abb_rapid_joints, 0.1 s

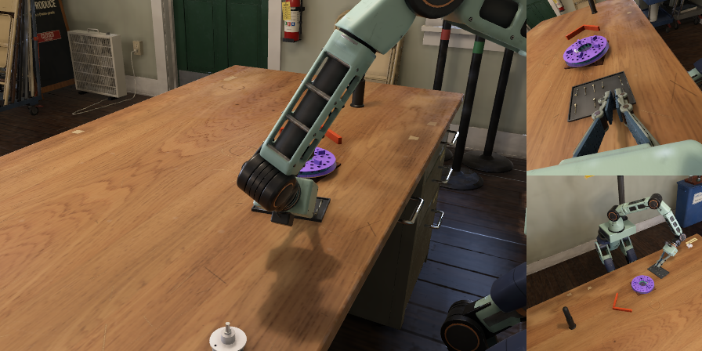R joints -38 62 2 86 -48 76 -27, 487 116 24, 11 -82 -57, -99 -12 -1, 6. Torso joints 305. Base. Camera 156 946 509, 41 -81 -42, -89 -46 1
MoveAbsJ [-37.5,61.8,1.8,86.0,-47.7,76.3,-26.9], vmax, fine, tool0;
g_MoveTo 6.1;
Set_torso [305.1];
Set_base [0.0,0.0,0.0];

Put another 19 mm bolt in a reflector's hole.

MoveAbsJ [-37.5,61.4,1.8,86.2,-47.6,76.3,-27.0], vmax, fine, tool0;
g_MoveTo 6.0;
Set_base [0.0,0.2,0.0];
